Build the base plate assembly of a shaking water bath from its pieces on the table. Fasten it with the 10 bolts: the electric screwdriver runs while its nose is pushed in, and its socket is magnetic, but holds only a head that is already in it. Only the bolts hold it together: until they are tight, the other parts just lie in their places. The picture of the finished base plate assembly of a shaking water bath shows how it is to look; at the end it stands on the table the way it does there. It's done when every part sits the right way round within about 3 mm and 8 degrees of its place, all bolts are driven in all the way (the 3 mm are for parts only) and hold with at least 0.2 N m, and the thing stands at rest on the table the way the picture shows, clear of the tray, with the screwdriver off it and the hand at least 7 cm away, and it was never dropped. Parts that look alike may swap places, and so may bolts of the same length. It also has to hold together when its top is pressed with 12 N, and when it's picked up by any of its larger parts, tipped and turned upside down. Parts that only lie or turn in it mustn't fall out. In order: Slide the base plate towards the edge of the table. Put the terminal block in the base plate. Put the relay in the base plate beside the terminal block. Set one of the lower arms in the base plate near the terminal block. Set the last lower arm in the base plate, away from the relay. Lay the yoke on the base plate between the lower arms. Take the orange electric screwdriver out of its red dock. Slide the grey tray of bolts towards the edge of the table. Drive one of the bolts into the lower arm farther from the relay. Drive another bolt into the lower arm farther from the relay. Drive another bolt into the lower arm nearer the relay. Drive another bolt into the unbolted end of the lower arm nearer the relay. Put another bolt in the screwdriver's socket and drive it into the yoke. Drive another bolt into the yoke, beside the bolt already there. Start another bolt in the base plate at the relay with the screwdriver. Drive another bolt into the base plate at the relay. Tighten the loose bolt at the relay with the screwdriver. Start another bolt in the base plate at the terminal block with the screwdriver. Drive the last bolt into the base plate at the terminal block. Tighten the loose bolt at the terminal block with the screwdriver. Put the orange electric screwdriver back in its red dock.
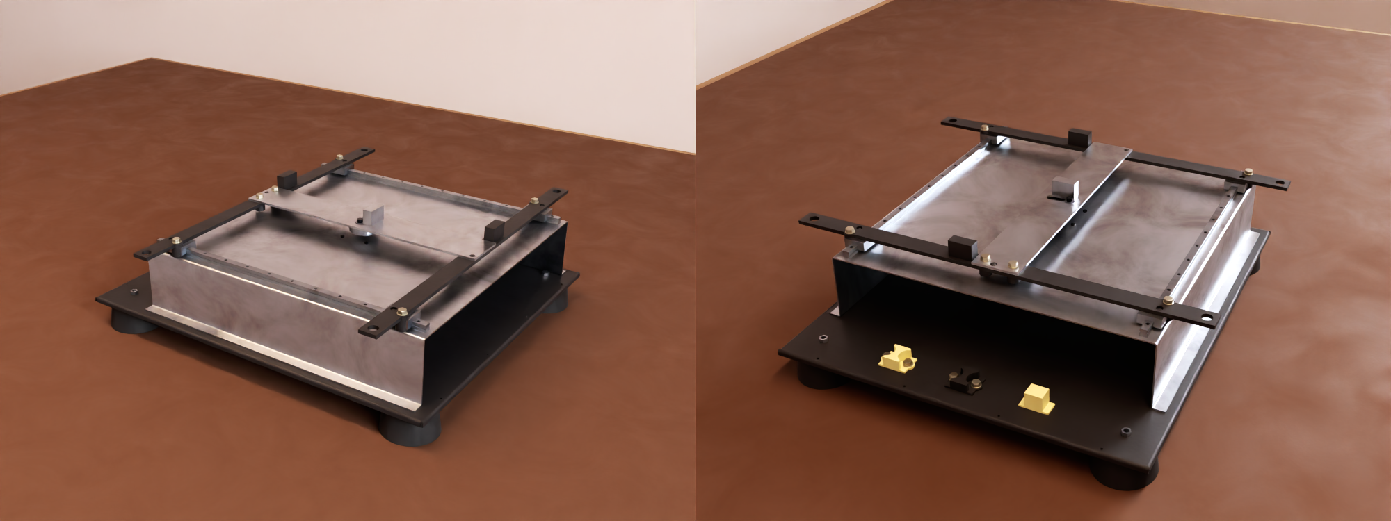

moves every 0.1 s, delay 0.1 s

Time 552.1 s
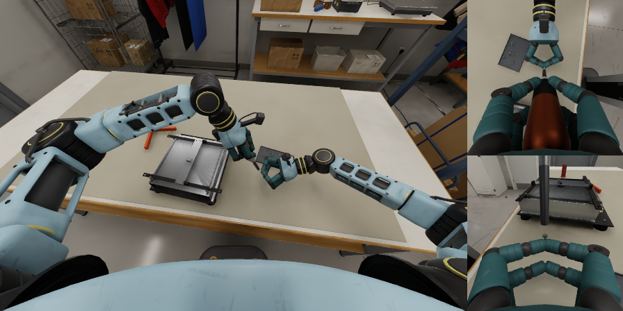C556 R525638317410543501501500600000t519496608i519504608m481506609r481494610e614587256 L510602318543590498498498400009t521512629i519487630m481496629r481506630e415568296 E500555

hold
hold
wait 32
R499498499
R498498499
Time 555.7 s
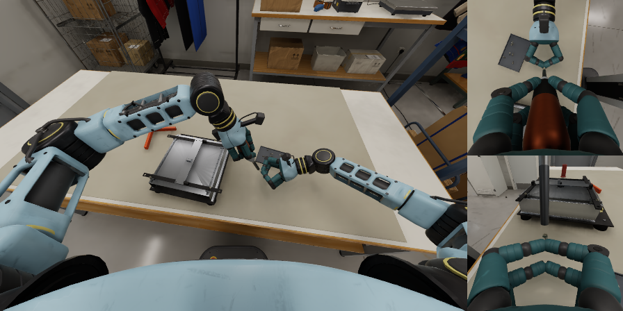C556 R525638317410543501501500600000t519496608i519504608m481506609r481494610e614587256 L510602318543590498498498400009t521512629i519487630m481496629r481506630e415568296 E500555

R497497498500500501500
R497496498 Lt498483491
R497494498
R497494499
